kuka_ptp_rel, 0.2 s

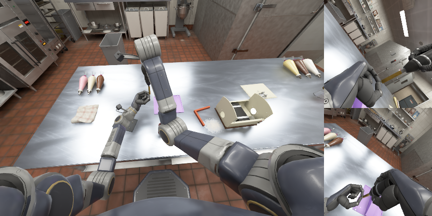R joints -36 60 7 79 -23 -102 18, 573 36 309, 3 4 -100, 100 0 3, 27, tips 15 28 123, 24 69 125, 6 71 125, -10 43 56, -21 42 51. L joints 19 15 -27 68 125 -40 -21, 582 32 176, 19 -96 22, -98 -20 -1, 0, tips 17 -38 106, 19 -50 108, 7 -44 64, -10 -42 57, -22 -41 52. Torso joints 580. Base. Camera 108 -4 672, 59 -4 -80, -7 -100 0

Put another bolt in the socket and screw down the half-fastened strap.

R: GRIP(12.2)
L: PTP_REL {A1 0.17, A2 -0.07, A3 -0.16, A4 0.72, A5 -0.63, A6 0.36, A7 0.83}
